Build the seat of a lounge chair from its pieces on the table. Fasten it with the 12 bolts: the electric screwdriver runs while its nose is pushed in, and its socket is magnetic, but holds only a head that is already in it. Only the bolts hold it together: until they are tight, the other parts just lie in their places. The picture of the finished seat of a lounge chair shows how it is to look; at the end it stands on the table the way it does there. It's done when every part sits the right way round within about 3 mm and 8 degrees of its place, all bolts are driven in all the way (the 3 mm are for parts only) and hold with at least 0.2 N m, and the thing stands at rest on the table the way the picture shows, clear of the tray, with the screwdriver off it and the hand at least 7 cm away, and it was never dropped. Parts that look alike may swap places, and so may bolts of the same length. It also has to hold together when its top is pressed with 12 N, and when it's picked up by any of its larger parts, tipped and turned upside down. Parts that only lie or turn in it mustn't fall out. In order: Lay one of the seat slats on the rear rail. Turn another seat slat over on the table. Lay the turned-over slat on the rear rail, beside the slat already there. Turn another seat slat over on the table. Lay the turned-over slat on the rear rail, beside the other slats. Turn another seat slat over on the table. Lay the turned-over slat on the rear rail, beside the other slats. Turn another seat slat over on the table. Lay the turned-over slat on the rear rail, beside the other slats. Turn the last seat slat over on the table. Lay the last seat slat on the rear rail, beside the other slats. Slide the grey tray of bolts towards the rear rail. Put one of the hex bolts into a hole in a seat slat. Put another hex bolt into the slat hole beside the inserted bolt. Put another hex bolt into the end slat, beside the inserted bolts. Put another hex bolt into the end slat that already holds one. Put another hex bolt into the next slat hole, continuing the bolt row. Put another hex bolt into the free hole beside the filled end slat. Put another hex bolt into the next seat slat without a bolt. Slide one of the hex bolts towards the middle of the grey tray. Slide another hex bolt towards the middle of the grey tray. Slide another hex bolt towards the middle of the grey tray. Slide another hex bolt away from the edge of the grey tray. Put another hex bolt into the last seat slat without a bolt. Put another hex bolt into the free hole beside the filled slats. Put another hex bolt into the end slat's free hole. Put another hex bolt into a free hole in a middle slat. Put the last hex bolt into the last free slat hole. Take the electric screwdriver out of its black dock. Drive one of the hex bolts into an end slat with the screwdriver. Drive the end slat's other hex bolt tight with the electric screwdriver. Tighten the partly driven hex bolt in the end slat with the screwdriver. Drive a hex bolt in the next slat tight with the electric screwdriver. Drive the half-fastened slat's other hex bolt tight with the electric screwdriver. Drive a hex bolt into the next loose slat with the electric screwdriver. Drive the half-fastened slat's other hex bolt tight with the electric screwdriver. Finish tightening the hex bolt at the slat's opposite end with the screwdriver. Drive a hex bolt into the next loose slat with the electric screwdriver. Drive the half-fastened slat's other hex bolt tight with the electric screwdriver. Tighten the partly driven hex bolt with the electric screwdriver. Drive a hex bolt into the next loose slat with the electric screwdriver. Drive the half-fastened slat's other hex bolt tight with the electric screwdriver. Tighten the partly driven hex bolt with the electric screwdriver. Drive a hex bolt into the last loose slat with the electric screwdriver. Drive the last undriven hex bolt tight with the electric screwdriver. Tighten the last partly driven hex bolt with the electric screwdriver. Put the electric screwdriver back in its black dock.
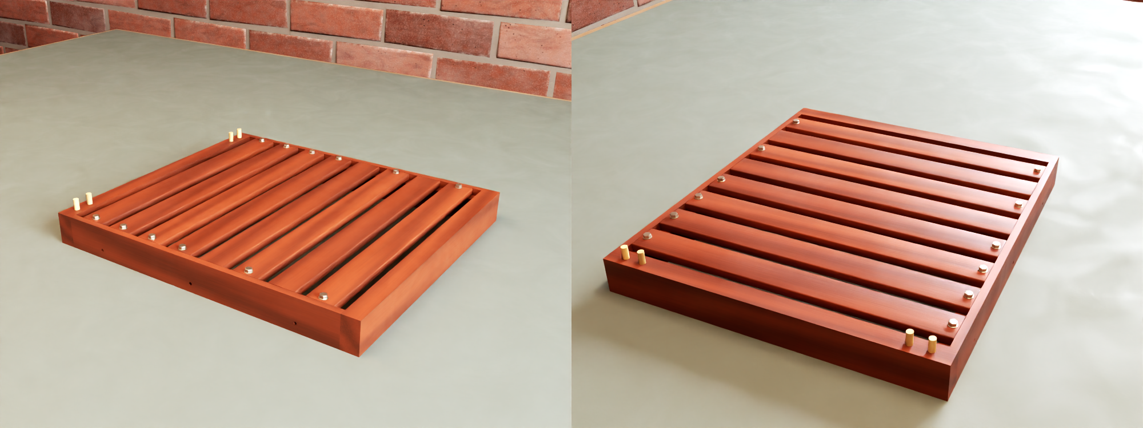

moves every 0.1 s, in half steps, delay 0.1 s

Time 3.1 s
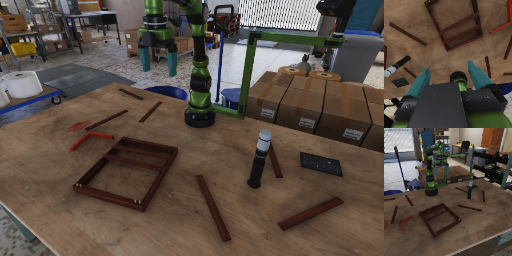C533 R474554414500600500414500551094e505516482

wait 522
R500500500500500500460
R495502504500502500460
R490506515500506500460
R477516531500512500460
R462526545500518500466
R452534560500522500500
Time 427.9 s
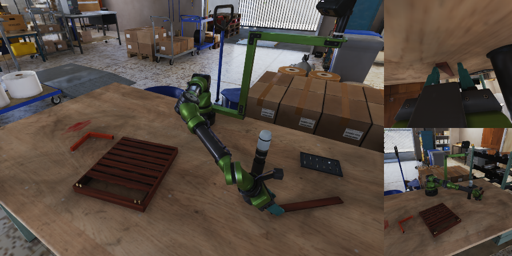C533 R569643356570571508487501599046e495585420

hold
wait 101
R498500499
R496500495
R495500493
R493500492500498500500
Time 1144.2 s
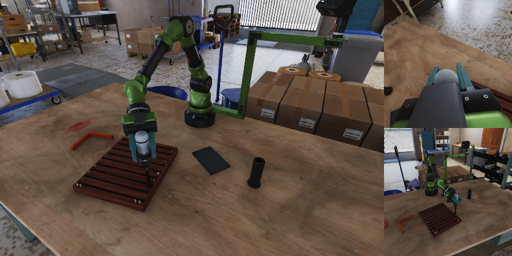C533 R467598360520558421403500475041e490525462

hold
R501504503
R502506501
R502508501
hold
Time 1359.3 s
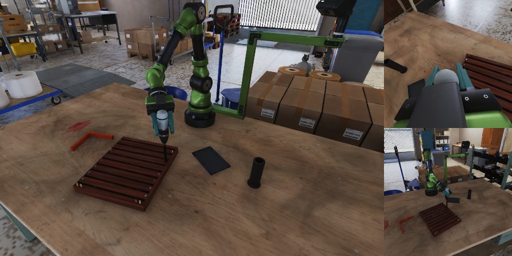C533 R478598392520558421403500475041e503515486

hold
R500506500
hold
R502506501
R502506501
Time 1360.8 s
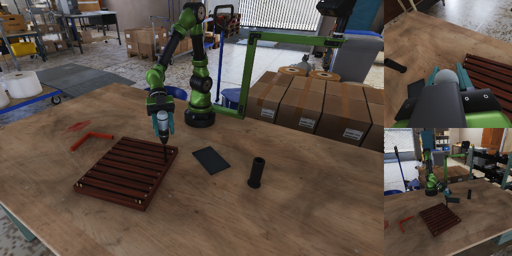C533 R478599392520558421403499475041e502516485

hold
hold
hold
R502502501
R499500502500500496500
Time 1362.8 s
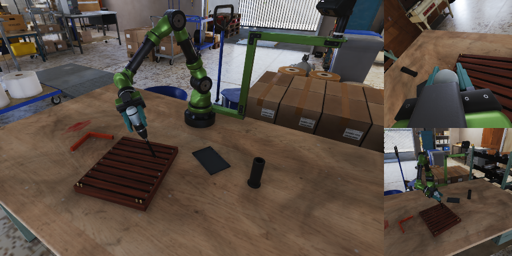C533 R452596399536544418407527474041e483522479

R415496532504500522500
R417492528504502522500
R420492527505502521500
R423492529505500521500
R431496527504500518500
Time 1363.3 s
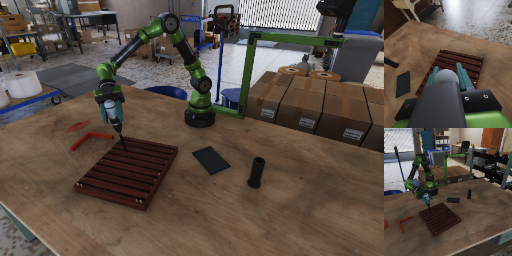C533 R429595408525554420403509475041e476524480

R448496520504500514500
R471496512502500508500
R488496505
hold
hold
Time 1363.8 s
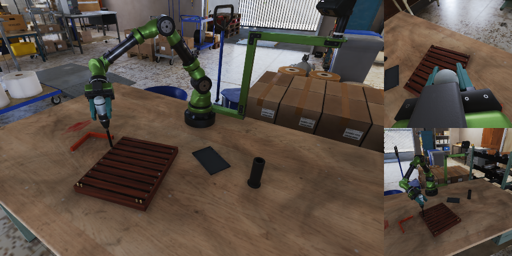C533 R419594411521558421403501475041e472527481

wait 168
R498500499
R496506495
R497508494
R499506497
R500502500501500503500
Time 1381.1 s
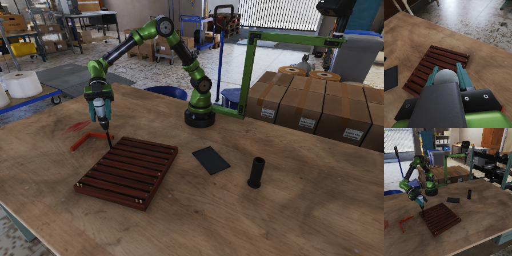C533 R418596410521558421403501475041e471527480

R499502502
hold
R500502500
hold
hold
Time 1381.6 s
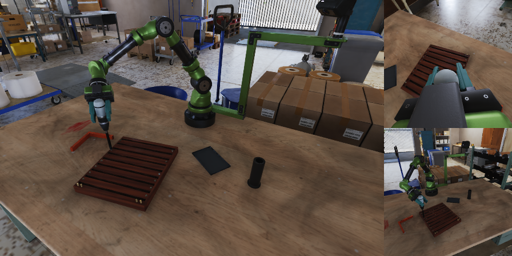C533 R418597410520558421403500475041e471527480

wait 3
R499498502
hold
hold
R498500499
hold
R500500500
hold
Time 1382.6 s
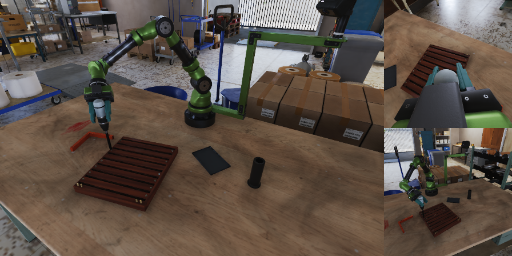C533 R418597410520558421403500475041e471528480

R501502503
hold
hold
hold
hold
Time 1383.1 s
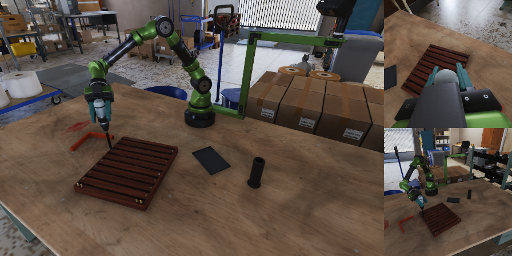C533 R418597411520558421403500475041e471527480

hold
hold
hold
hold
hold
hold
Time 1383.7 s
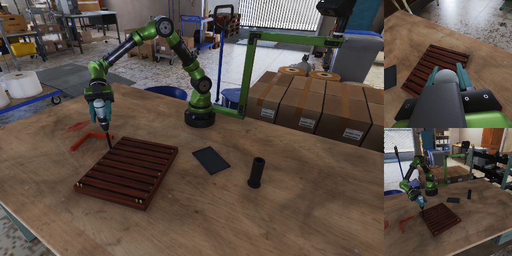C533 R418597411520558421403500475041e471527480

hold
hold
hold
hold
hold
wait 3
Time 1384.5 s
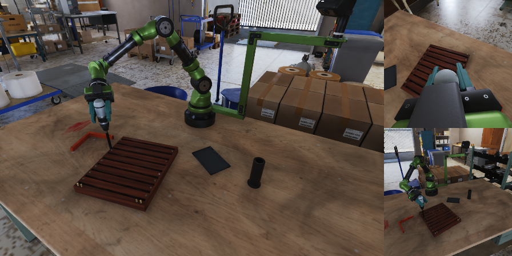C533 R418597411520558421403500475041e471527480

R500500500
R500496500
R500492500
R500488500
R501484498
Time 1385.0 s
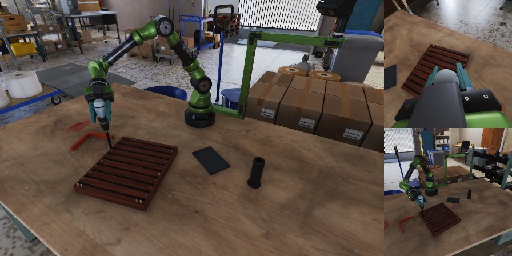C533 R418596411520558421403500475041e471527480

R501486498
R500490500
hold
hold
hold
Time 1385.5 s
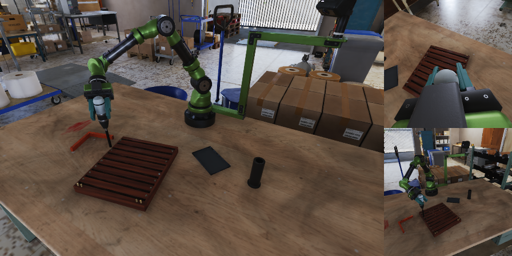C533 R418594411520558421403500475041e472527481

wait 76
R502500501
R503506499
R503508499
R500508500
R500506500
hold
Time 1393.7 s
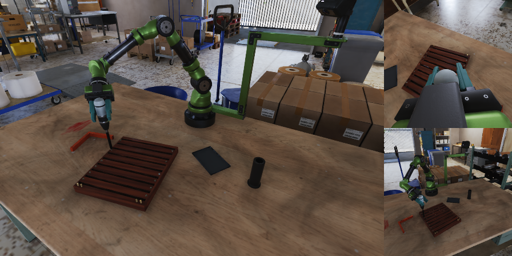C533 R419596410520558421403500475041e472527480

R500500500
R500500500
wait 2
R499498502
R501498503
R501500503
hold
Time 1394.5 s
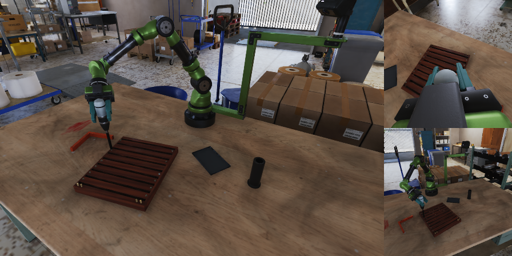C533 R419596410520558421403500475041e472527480

hold
R499500502
hold
hold
R500500500
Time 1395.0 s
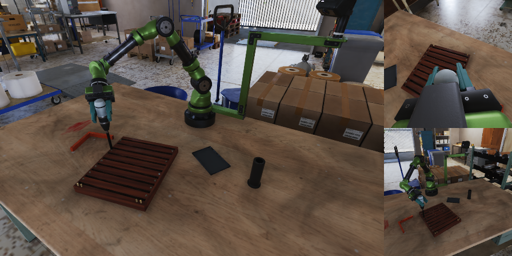C533 R419597411520558421403500475041e472527480

hold
R498502499
R500502500
hold
hold
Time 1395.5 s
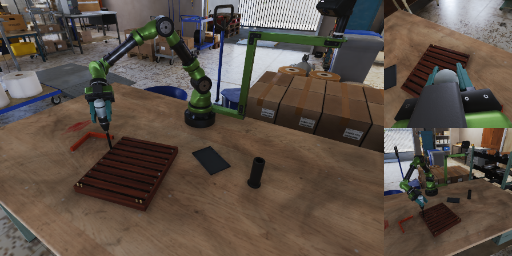C533 R419597411520558421403500475041e472527480

R500502500
hold
hold
hold
hold
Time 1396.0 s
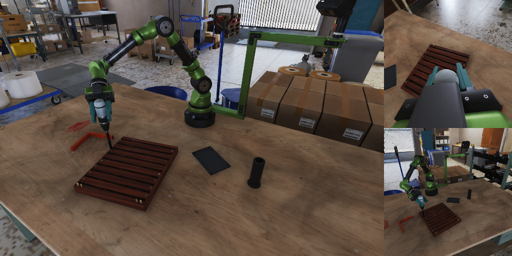C533 R419597411520558421403500475041e472527480

hold
hold
hold
hold
hold
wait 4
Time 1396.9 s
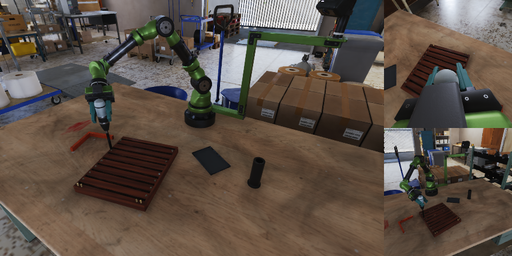C533 R419597411520558421403500475041e472527480

hold
hold
hold
R500494500
R500492500
R500488500
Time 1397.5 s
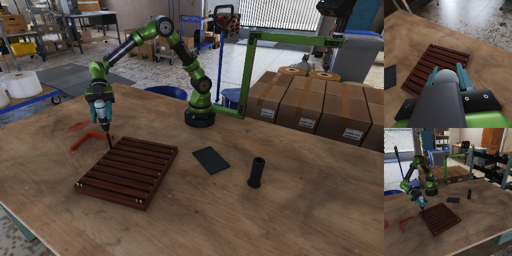C533 R419597411520558421403500475041e471527480

R497486501
R497486501
R499488502
R500490500
hold
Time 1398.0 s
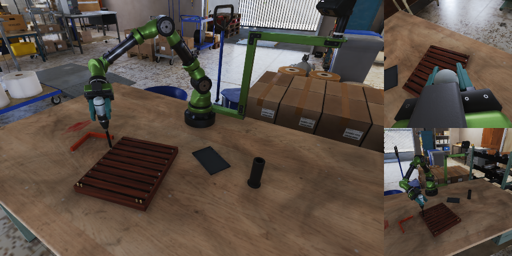C533 R419594411520558421403500475041e472527481

hold
hold
hold
hold
hold
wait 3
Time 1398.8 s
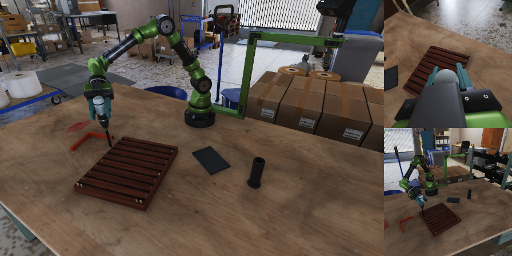C533 R418594411520558421403500475041e472527481

hold
hold
hold
hold
hold
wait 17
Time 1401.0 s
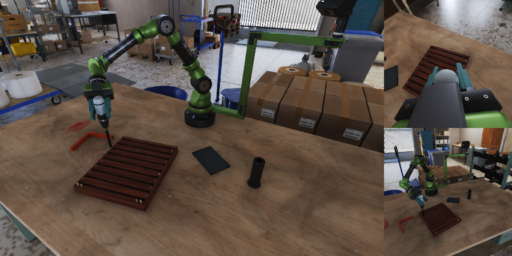C533 R418594411520558421403500475041e472527481

hold
hold
hold
hold
hold
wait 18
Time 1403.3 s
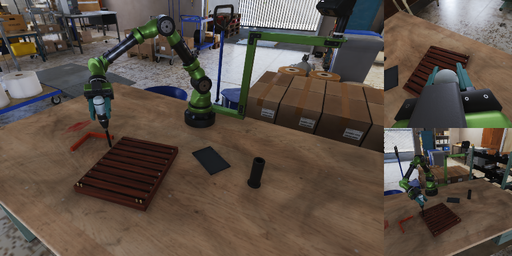C533 R418594411520558421403500475041e472527481

hold
hold
hold
hold
hold
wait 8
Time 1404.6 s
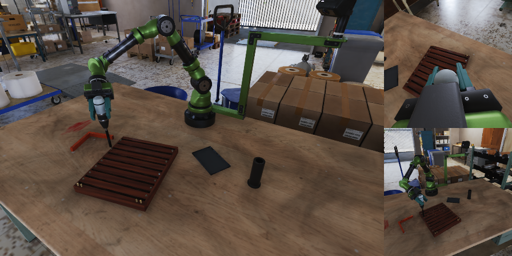C533 R418594411520558421403500475041e472527481

hold
hold
hold
hold
hold
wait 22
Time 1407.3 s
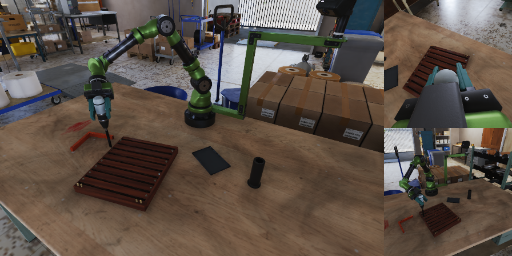C533 R418594411520558421403500475041e472527481

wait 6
R499500502
R502502501
R502504501
R500502500
R498502499
